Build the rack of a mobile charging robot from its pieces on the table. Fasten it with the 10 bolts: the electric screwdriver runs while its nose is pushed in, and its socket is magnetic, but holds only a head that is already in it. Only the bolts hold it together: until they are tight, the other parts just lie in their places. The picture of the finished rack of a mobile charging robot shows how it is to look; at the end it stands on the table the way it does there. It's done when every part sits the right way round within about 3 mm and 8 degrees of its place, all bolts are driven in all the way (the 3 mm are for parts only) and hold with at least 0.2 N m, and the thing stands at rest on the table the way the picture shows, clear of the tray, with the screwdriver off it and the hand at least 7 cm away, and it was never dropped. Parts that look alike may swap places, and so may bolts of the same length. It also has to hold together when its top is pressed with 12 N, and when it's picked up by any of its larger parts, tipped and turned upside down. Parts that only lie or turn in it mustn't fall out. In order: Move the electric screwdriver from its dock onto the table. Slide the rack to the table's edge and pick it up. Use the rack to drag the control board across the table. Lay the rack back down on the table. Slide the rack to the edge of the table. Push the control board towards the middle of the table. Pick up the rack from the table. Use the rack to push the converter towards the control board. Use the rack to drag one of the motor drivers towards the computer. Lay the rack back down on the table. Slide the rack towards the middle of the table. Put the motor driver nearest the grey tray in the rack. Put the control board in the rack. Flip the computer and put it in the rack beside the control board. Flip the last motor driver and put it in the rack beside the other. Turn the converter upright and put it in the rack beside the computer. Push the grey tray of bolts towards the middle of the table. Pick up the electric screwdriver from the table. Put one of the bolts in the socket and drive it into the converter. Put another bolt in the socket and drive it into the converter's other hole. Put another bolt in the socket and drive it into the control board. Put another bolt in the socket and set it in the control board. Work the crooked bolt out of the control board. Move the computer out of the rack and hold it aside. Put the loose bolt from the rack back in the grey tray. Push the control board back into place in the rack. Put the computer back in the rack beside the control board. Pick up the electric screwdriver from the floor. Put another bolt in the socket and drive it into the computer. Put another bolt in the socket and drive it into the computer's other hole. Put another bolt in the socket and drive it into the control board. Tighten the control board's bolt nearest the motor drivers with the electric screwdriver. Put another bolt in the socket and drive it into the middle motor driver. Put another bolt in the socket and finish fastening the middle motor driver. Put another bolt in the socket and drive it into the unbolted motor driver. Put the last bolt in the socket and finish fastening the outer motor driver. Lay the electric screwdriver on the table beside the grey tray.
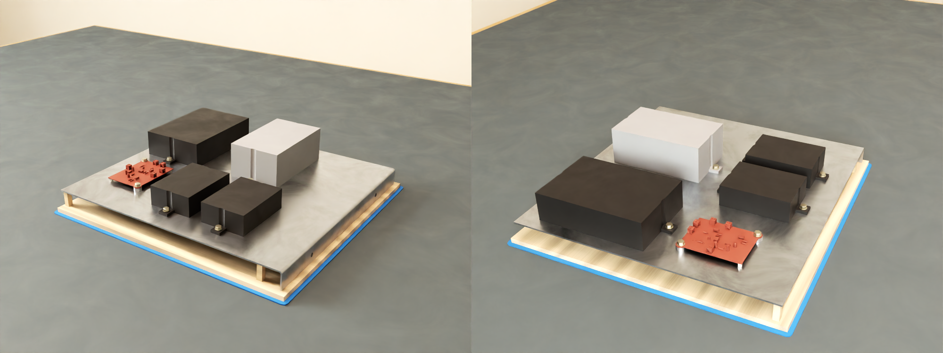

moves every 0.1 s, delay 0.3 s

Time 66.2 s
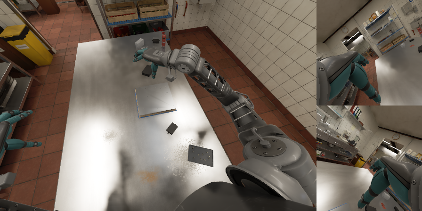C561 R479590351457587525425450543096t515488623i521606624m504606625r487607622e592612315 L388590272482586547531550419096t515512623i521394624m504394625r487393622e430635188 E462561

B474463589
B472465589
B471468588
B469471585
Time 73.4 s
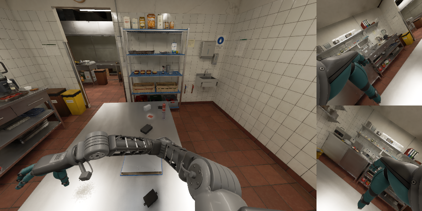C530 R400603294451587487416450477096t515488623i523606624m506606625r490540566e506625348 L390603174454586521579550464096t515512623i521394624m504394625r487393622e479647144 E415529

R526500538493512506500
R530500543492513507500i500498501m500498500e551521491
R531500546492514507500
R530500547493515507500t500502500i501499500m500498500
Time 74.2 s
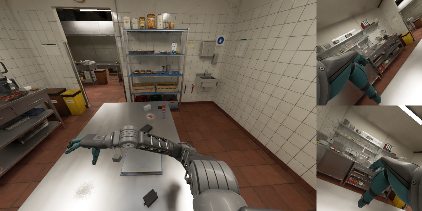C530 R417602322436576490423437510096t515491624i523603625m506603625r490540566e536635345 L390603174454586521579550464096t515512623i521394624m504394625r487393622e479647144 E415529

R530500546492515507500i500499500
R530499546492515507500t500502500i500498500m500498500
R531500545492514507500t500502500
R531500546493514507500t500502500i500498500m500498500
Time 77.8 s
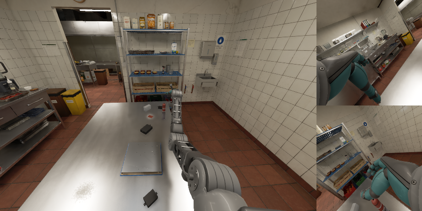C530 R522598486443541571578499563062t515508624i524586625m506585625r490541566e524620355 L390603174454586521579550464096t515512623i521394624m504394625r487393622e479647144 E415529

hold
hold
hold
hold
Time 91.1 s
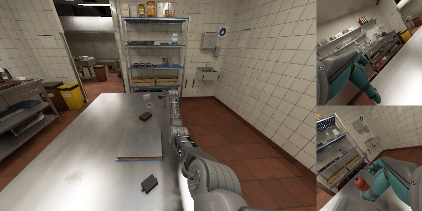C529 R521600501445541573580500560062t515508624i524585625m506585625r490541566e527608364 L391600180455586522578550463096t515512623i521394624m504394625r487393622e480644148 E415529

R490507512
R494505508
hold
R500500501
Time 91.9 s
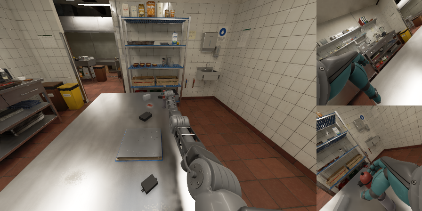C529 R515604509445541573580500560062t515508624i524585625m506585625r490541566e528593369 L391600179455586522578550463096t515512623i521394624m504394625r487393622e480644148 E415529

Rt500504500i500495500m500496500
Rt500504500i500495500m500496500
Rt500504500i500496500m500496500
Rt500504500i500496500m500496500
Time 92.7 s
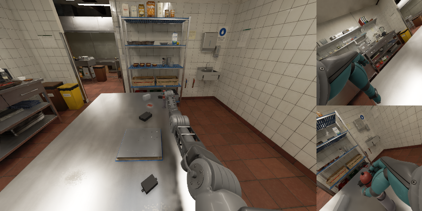C529 R515604509445541573580500560041t515518624i524573625m506575625r490541566e528593369 L391600179455586522578550463096t515512623i521394624m504394625r487393622e480644148 E415529

Rt500504500i500496500m500496500
Rt500499500i500496500m500496500
Rt500502500i500499500m500499500
Rt501521494i499492497m500492497r500500499
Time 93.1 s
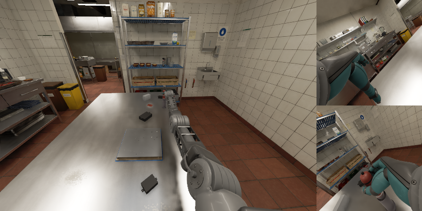C529 R515604509445541573580500560032t515522624i524568625m506570625r490541566e528593369 L391600179455586522578550463096t515512623i521394624m504394625r487393622e480644148 E415529

Rt504538486i498485495m499485494r500500497
Rt505544479i497480492m499480491
Rt505541481i497480493m499479491r500500497
Ri497479492m499478490r500500497
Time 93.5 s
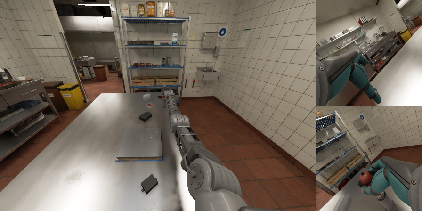C529 R515604509445541573580500560029t515524624i524566625m506568625r490541565e528593369 L391600179455586522578550463096t515512623i521394624m504394625r487393622e480644148 E415529

hold
Rr500500497
hold
Rr500501497
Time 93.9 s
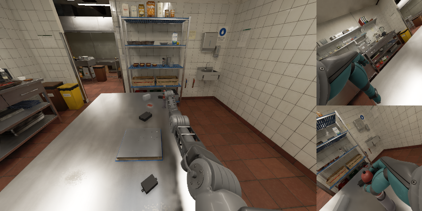C529 R515604509445541573580500560024t516528623i523565624m506568625r490541561e528593369 L391600179455586522578550463096t515512623i521394624m504394625r487393622e480644148 E415529

hold
R500499500
R500492499t504540481r499501499
R500483499
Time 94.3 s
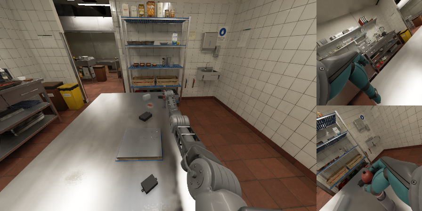C529 R515604509445541573580500560024t516528623i523565624m505568625r490541558e528593369 L391600179455586522578550463096t515512623i521394624m504394625r487393622e480644148 E415529

R500474500r500501499 L500500500
R501470500r500501499
R501468500501500500500m500477490
R501470499
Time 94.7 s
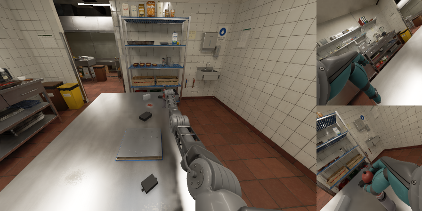C529 R515600509445542572580500560023t515528623i523564624m505568625r490542556e528593369 L391600179455586521578550463096t515512623i521394624m504394625r487393622e480644148 E415529

R500471499
R500471500
R500473500
R500478500
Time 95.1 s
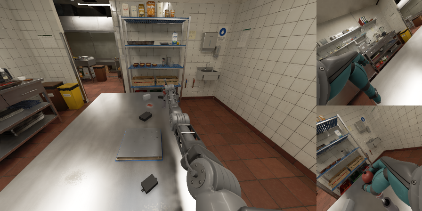C529 R516588509445541573580500560023t515528623i523564624m505568625r490543556e528589370 L391600179455586521578550463096t515512623i521394624m504394625r487393622e480644148 E415529

R500486500
hold
hold
hold
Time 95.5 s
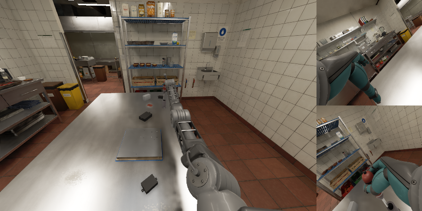C529 R515579508445541573580500560023t515528623i523564624m505568625r490543556e528584370 L391600179455586521578550463096t515512623i521394624m504394625r487393622e480644148 E415529

hold
R500499500
hold
hold
hold
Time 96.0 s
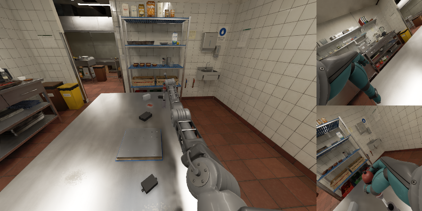C529 R516578508445541573580500560023t515528623i523564624m505568625r490543556e529583371 L391600179455586522578550463096t515512623i521394624m504394625r487393622e480644148 E415529

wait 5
Rm500477489
hold
Rt505539482
hold
hold
hold
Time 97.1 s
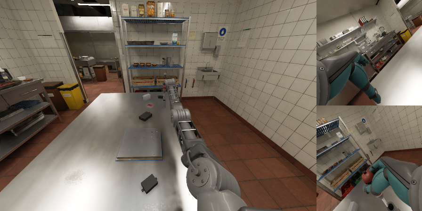C529 R516578508445541573580500560023t515528623i523564624m506568625r490543556e529583371 L391600179455586522578550463096t515512623i521394624m504394625r487393622e480644148 E415529

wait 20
Rt506539482
hold
hold
hold
hold
hold
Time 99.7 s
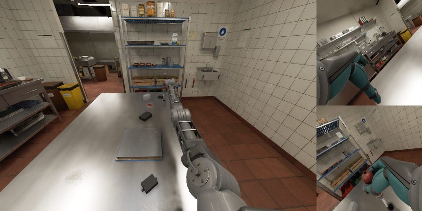C529 R516578508445541573580500560023t515528623i523564624m506568624r490543556e529583371 L391600179455586522578550463096t515512623i521394624m504394625r487393622e480644148 E415529

hold
hold
hold
Rt504539482
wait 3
Rt505539482i498481493
hold
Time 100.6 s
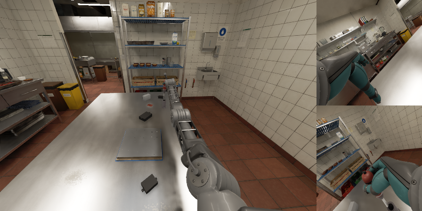C529 R516578508445541573580500560023t515528623i523564624m506568624r490543556e529583371 L391600179455586522578550463096t515512623i521394624m504394625r487393622e480644148 E415529

hold
R500497500 L500498501
R500492500 L500493501e499494500
R500485501 L500486500e500487500
R500478501 L500480500e501479500
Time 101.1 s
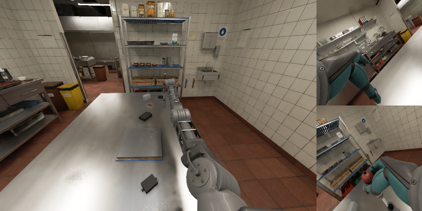C529 R516578508445541573580500560023t515528623i524564624m506568624r490543556e529583371 L391600179455586522578550463096t515512623i521394624m504394625r487393622e480644148 E415529

R500473501 L500475501e501474500
R500469500 L500471501e501470500
R500466500 L500467500e502466500
R500464500e501463500 L500464500e503462501
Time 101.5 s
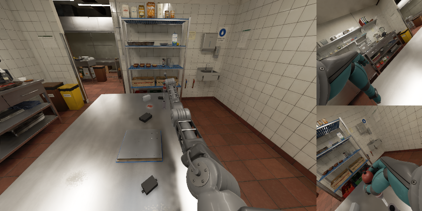C530 R516579505445541573580500561023t515528623i524564624m506568624r490543556e529584367 L392601176454586521578550464096t515512623i521394624m504394625r487393622e481646145 E415529

R501463501e500460500 L500463501e506459502
R501462501 L499464501e510457503
R500465500e500464499 L499466501e513456503
R500468500e500467499 L500469500e517457504
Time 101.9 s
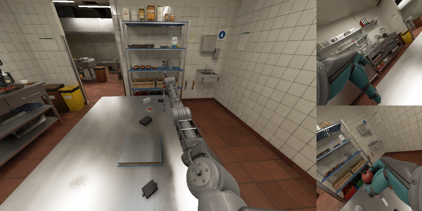C529 R517576505445541573580500560023t515528623i524563624m506568624r490543556e531582368 L393598177454586522578551464096t515512623i521394624m504394625r487393622e479645145 E415529

R500473500 L500473501e520460505
R500477500m499477489 L500477501e521464506
R499484500 L500484501e521470506
R500491500t506539482 L500491500e521478506
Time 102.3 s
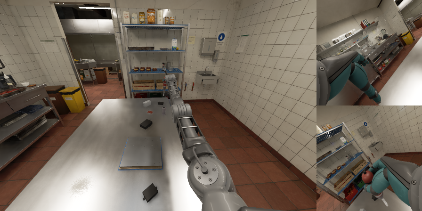C529 R519569505446541573580500560023t515528623i524563624m506568624r490543556e532575367 L393592177454586522578551463096t515512623i521394624m504394625r487393622e477640144 E415529

Le518485505
Re502496499
Le506496502
Rt504539482
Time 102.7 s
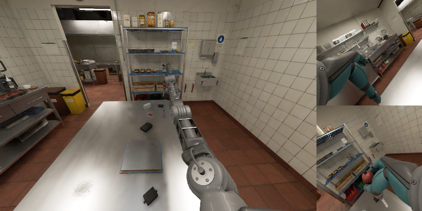C529 R518570509445541573580500560023t515528623i524563624m505568624r490543556e531576371 L394593180454586522578551464096t515512623i521394624m504394625r487393622e480639148 E415529

hold
hold
hold
hold
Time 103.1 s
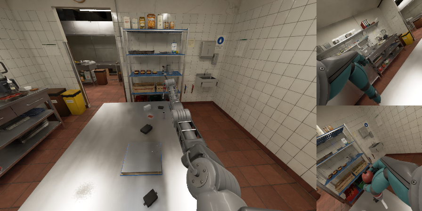C530 R512582504445541572579500561022t516528623i524563624m504567624r490543556e527587366 L390604174455587521579550464096t515512623i521394624m504394625r487393622e480648144 E415529

E503502
Rt503539482 E521515
E551536
E586560
